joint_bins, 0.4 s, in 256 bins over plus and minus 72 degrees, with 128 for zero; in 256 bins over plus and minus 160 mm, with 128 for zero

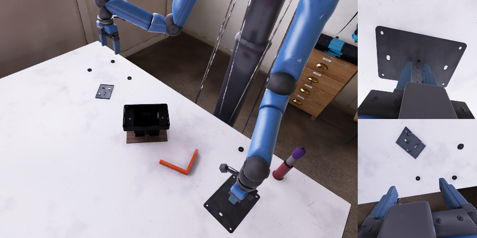R joints 44 14 100 0 -114 -44, 387 -511 237, 0 0 -100, 0 -100 0, 94. L joints 18 19 57 0 -76 67, 508 358 40, 0 1 -100, 100 -8 0, 26. Torso joints 804. Base. Camera 937 348 835, -54 -38 -75, -65 75 9

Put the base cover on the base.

128 128 128 128 128 128 255 128 132 115 129 136 127 70 128 128 128 128
